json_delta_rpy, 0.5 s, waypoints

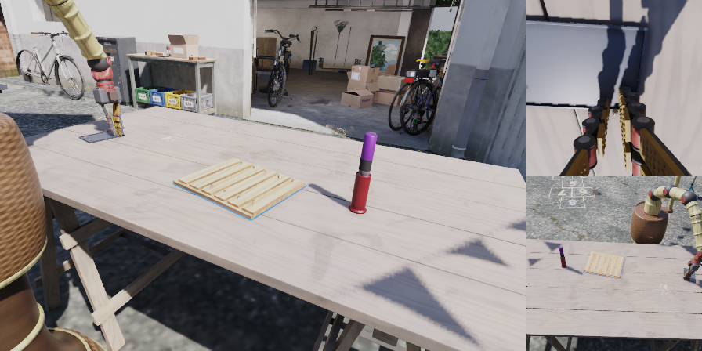R 689 247 25, -2 -15 -99, 99 -12 0, 11. Base. Camera -214 -897 437, 82 40 -41, 45 -89 4

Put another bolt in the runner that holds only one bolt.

{"arm": {"position": {"x": 0.2, "y": 0.5, "z": 0.3}, "rotation": {"roll": 0.4, "pitch": 0.0, "yaw": 0.0}, "grip": 0.02}, "base": {"forward": -0.1, "left": 0.2, "turn_left": 0.0}}
